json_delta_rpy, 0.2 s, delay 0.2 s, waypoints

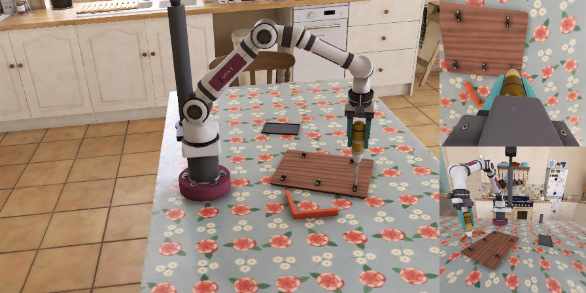R 473 -83 165, 5 7 -100, 91 -41 1, 36. Camera 45 -1306 819, 1 89 -46, 100 -4 -7

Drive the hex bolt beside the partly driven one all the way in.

{"arm": {"position": {"x": 0.1, "y": 0.0, "z": -3.8}, "rotation": {"roll": 0.1, "pitch": 0.6, "yaw": 0.0}, "grip": 0.33}}
